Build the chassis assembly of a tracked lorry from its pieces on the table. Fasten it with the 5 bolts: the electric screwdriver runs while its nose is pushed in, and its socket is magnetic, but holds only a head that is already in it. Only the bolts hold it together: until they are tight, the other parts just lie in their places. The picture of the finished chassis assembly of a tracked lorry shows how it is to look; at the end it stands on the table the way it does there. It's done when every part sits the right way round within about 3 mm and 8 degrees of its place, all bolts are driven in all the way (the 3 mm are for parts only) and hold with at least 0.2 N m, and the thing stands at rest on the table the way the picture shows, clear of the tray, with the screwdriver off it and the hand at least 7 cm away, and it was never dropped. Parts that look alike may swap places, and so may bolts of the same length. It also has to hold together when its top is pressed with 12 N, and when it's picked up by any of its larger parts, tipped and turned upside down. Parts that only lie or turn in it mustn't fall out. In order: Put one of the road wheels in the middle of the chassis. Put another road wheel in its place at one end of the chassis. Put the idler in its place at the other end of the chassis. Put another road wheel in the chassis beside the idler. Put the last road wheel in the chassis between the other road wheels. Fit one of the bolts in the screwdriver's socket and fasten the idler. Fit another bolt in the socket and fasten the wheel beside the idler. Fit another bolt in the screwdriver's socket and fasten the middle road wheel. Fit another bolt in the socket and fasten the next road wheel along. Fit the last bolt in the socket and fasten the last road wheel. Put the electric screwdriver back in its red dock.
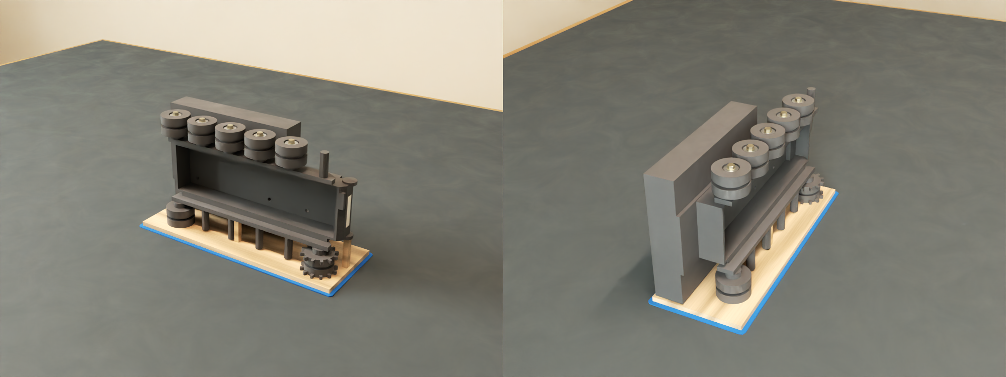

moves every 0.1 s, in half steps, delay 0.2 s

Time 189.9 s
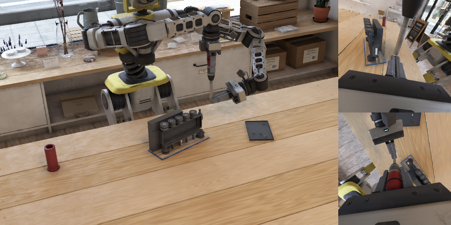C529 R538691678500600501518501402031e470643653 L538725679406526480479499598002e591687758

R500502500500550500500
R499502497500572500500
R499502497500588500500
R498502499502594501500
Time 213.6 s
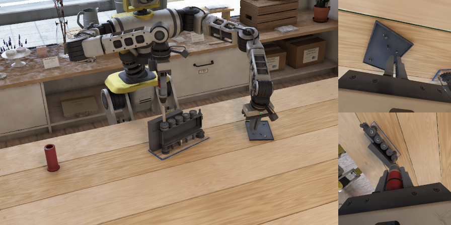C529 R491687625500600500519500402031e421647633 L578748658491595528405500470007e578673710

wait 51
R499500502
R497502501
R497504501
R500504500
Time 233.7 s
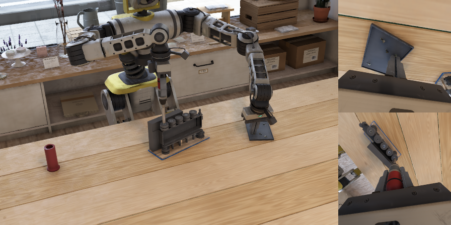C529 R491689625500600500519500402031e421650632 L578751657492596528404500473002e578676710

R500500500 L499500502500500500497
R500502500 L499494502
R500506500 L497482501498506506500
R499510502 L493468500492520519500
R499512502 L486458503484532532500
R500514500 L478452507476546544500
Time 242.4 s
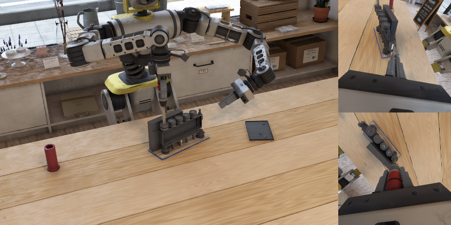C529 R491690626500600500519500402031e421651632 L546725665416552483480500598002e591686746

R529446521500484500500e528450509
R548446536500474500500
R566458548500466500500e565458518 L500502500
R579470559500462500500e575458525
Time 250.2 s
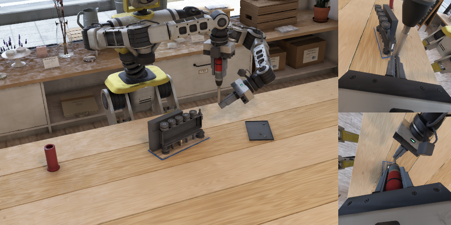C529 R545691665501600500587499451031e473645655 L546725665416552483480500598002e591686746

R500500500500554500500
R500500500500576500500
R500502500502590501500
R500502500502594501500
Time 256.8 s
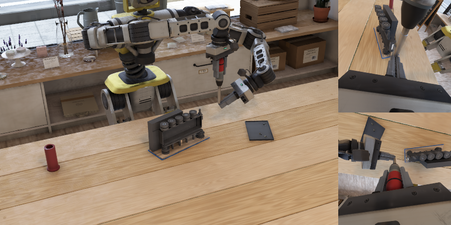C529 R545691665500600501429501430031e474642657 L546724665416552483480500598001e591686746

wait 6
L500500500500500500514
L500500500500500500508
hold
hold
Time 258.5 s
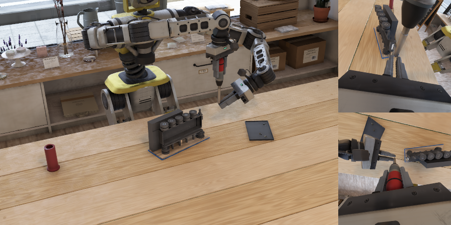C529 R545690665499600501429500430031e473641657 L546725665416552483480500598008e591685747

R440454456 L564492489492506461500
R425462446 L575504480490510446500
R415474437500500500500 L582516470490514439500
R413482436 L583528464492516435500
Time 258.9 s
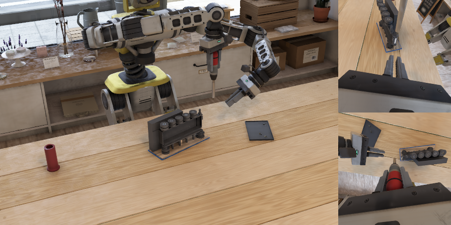C529 R535681658500600501429501430031e462636649 L557723664429568482483508598008e592680745

R413492436 L582536458494518432500
R413498436499500502500 L579540459497518431500
R415508437 L575546458500520433500
R417518441 L571550461503522433500
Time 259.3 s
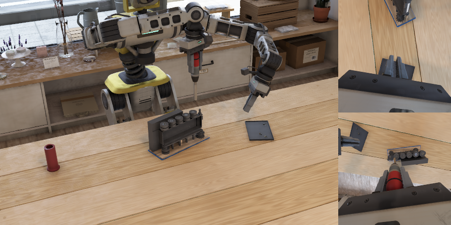C529 R516678644500600501429501430031e443636639 L575729656466593485503517598008e591676736

R431530452 L561556466507520435500
R451538466500500500500 L549560472508518441500
R474536481 L534556481507514457500
R491524492 L518544490506510473500
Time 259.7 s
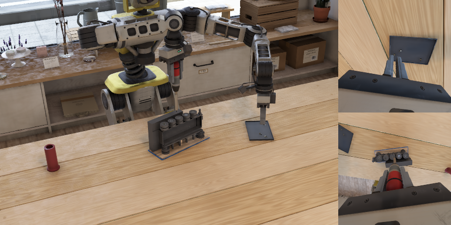C529 R500683632500600500429500430031e428640635 L589740648511599490524508597008e586677724

R500514500 L507526497502504487500
R502508501 L502512501
R500506500
hold
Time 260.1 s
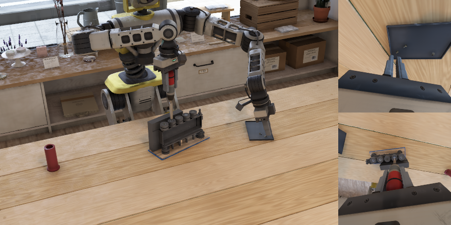C529 R498688631500600500429500430031e426642634 L593748646527596491530500595008e584679721

R500500500
hold
hold
hold
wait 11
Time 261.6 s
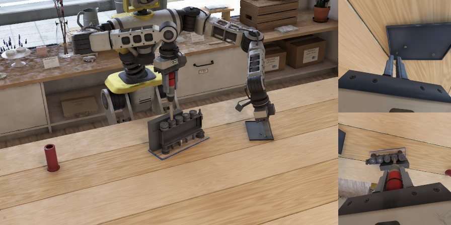C529 R498689631500600500429500430031e426642634 L593748647527596491530500595008e584679722

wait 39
L500502500
L502504501
L501508503
L502512504
L502514504
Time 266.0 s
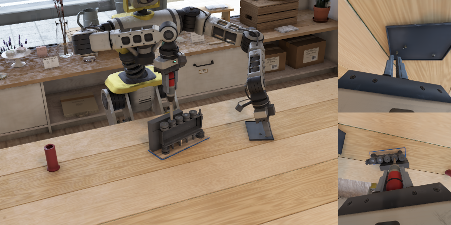C529 R498689631500600500429500430031e426642634 L593749647527596491530500595008e584679721

L502512501
L500508500
hold
hold
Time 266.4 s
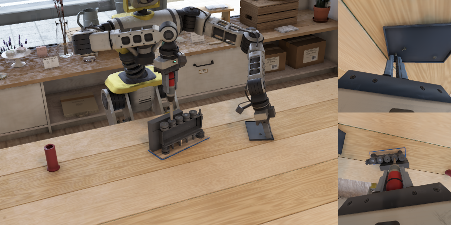C529 R498689631500600500429500430031e426642634 L593751647528596491530500595008e584680722

hold
L499504502503500499497
hold
L500504500500502500500
hold
L500502500
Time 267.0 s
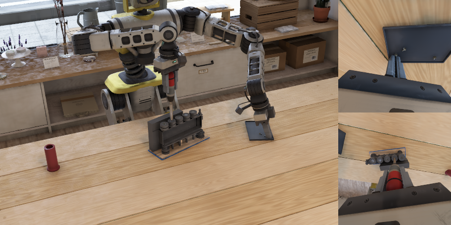C529 R498689631500600500429500430031e426642634 L593751647528596492530499595002e584680721

hold
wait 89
R500500500 L500498500500498500497
R500504500 L498492499501498503500
R500508500 L492476502498498511500
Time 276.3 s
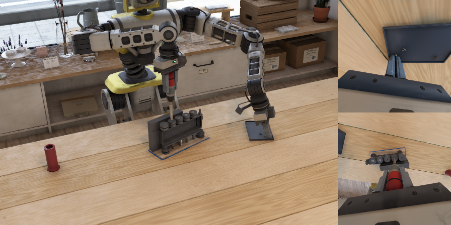C529 R498689631500600500429500430031e426642634 L593751647528596491531500595002e584680722

R500510500 L482458510495492523500
R500514500 L465450518492486538500
R500516500 L446448527491482554500
R500516500 L429450535494480563500
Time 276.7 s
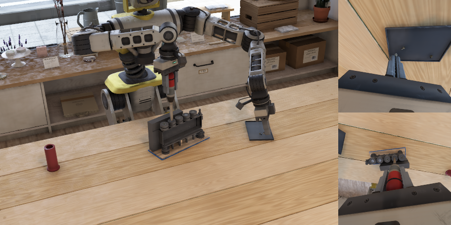C529 R498690631500600500429500430031e426643634 L590745649517598490526506596002e587678726

L419456540497478567500
L413462541501480568500
R500514500 L411466542504480567500
L408466538506482568500
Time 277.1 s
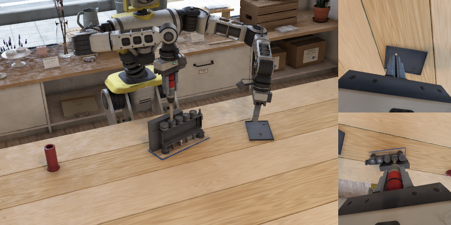C529 R498690631500600500429500430031e426643634 L575735656474595485505517598002e591678738

L407468532510482569500
R498514499 L413472524511486564500
L424480515512490555500
R500514500 L445486507508494539500
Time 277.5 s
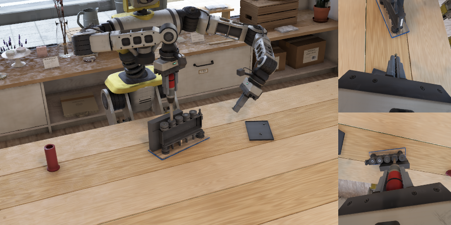C529 R498691631500600500429500430031e426643634 L556728664434573483485509598002e591683746

R500514500 L470494502505496522500e499506502
L488498500
hold
hold
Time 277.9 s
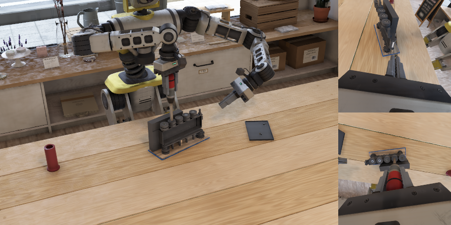C529 R498691631500600500429500430031e426644634 L546725666419556483479500598002e591685747

hold
hold
hold
hold
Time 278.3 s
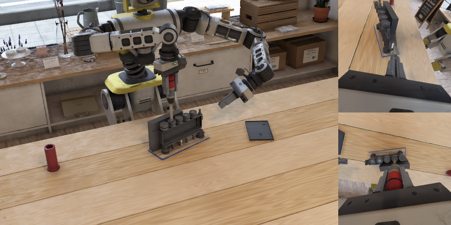C529 R498691631500600500429500430031e426644634 L545725666419556483479500598002e591685747

hold
hold
hold
hold
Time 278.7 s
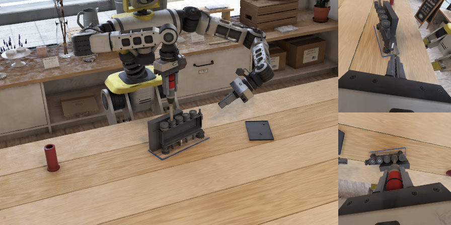C529 R498691631500600500429500430031e426644634 L545725666419556483479500598002e591685747

hold
hold
hold
hold
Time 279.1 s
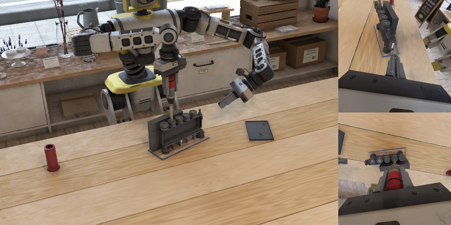C529 R498691631500600500429500430031e426644634 L545725666419556483479500598002e591685747

hold
hold
hold
hold
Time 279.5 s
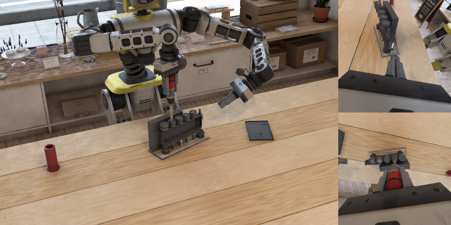C529 R498691631500600500429500430031e426644634 L545725666419556483479500598002e591685747

hold
hold
hold
hold
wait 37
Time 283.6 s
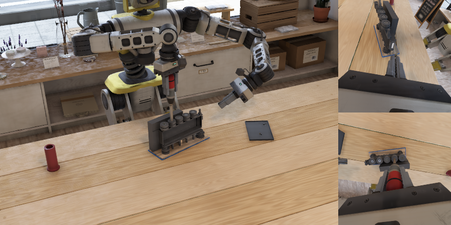C529 R498691631500600500429500430031e426644634 L545725666419556483479500598002e591685747

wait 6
R500506500
R500500500
R502486501500496500500
R506472506500490500500
R521452516500470500500
R539444528500450500500
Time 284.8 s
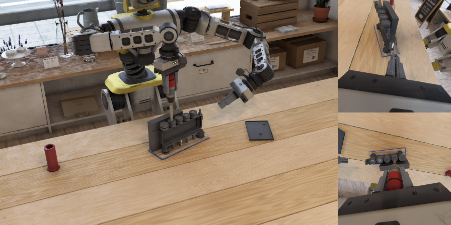C529 R498689631500600500430500428031e427643634 L546725665419556483479500598002e591685747

R561454545500432500500
R575466556499420502500e580480524
R584476562499414502500
R584484565500414500500
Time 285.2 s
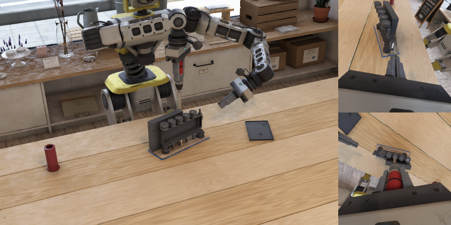C529 R510679640499600500472500404031e440638638 L546725665419556483479500598002e591685746

R586494566500414500500
R585500563500414500500
R585510563502414501500
R579522559502416501500
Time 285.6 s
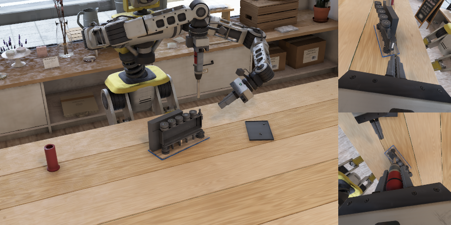C529 R529677654498600499535500406031e460638647 L546725665419556483479500598002e591685746

R565534547500428500500
R545540534500444500500
R522534517500468500500
R508522505501486498500
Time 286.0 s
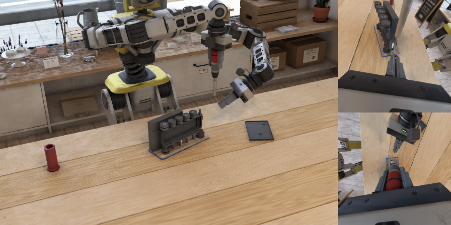C529 R543683664498600499578501437031e474642656 L546725665419556483479500598002e591685746

R503510499
hold
hold
hold
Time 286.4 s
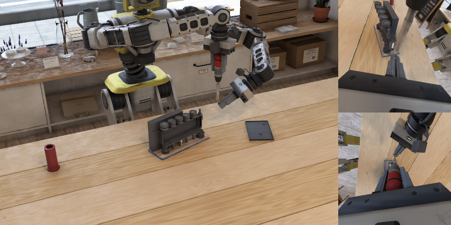C529 R544687665498600499582501442031e474644656 L546725665419556483479500598002e591685746

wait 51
R500500500
R499504502
R501510503501500498500
R501514503501500496500
R501516503501500496500
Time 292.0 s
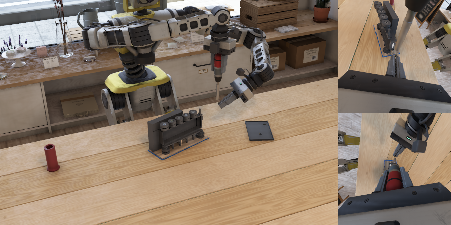C529 R544687665498600499582501442031e474644656 L546725665419556483479500598002e591685746

R501514503
R502508501
R500504500
R500500500500506500500
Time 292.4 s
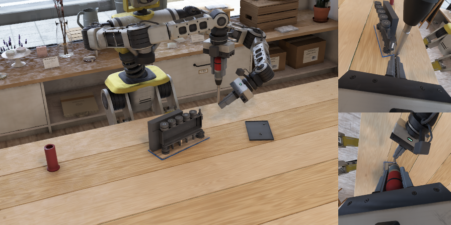C529 R544691665501600500582499442031e473646655 L546725665419556483479500598002e591685746

R500498500500524500500
R500498500500546500500
R500498500500570500500
R498498499501586498500
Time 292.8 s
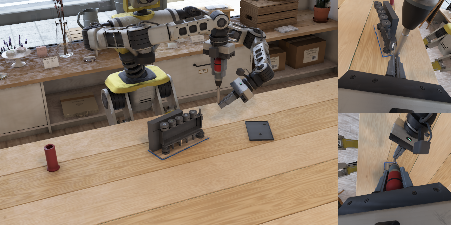C529 R544691665501600500574499433031e473646655 L546725665419556483479500598002e591685746

R500498500501592498500
R500498500502594501500
R500498500502594501500
R500498500500594500500
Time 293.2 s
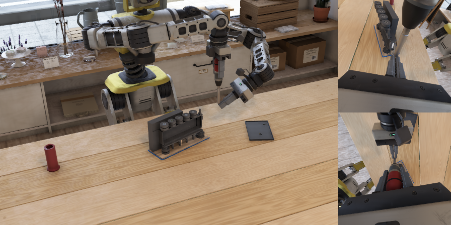C529 R544691665501600500520500402031e473645655 L546725665419556483479500598001e591685746

R498498499500594500500
R500498500500594500500
R500498500501586498500
R500498500500572500500
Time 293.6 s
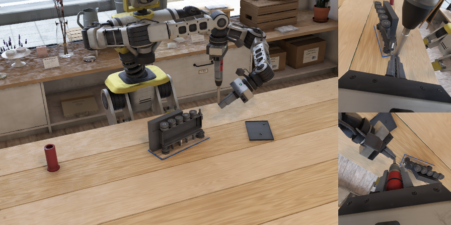C529 R544691665501600500453501412031e473643655 L546725665419556483479500598001e591685746

R500498500500540500500
R500498500500510500500
hold
R498496499500498500500
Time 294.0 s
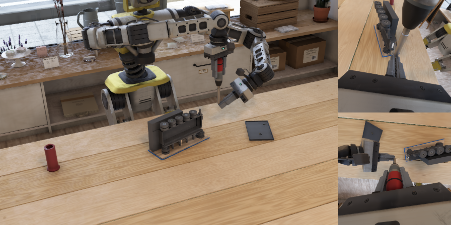C529 R544691665501600500421501439031e472643655 L546725665419556483479500598001e591685746

R500496500500498500500
hold
R500498500
hold
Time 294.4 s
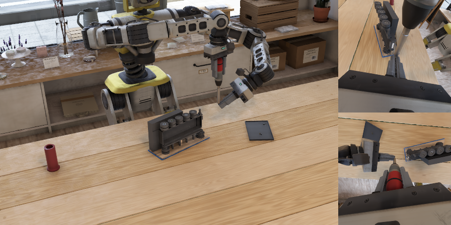C529 R544691665501600500422501438031e472643655 L546725665419556483479500598001e591685746

hold
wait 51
L500500500500500500515
L500500500500500500508
hold
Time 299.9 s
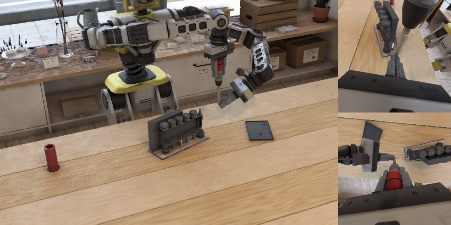C529 R544691665501600500422501437031e472643655 L546725665419556483479500598001e591685746

hold
hold
hold
R500492500 L502500501
R498482499 L506498502
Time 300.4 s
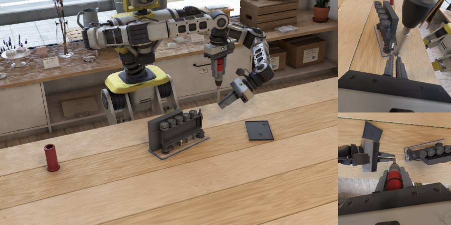C529 R544691665501600500422501437031e472643655 L546725665419556483479500598008e591685746

R488468492 L518494502498502496500
R470452480 L535488501493508486500
R449448464 L555488496487516472500
R432458451 L574498486481526456500
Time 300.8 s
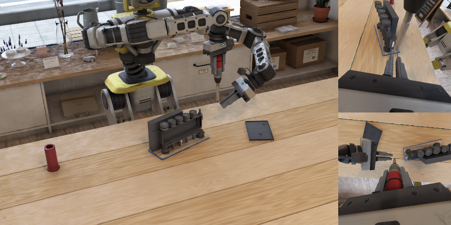C529 R541685663501600500422501437031e470639654 L550724666421559484482503598008e591684747

R420472440 L583514475478536445500
R413482436 L586530468479540441500
R410492436501500503500 L583542464482544440500
R412502438 L579550463486548441500
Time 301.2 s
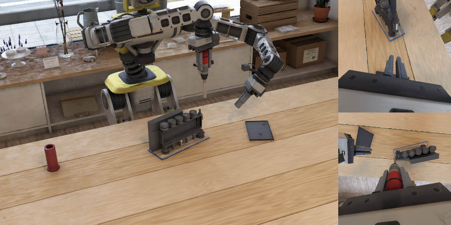C529 R525678651502600500422501437031e454636644 L567726661444582489510520597008e591679739

R420516440 L573558464492552442500
R433532449 L566566469497552443500
R454538465 L552566475500546450500
R475534484 L537562484502538461500
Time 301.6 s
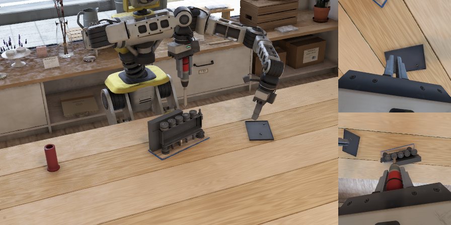C529 R509680640501600500422501438031e440638638 L581736654475597496547516587008e588678730

R492526495 L520548491502526475500
R498518499 L507530497500512488500
R500510500 L503514499501502496500
R502504501
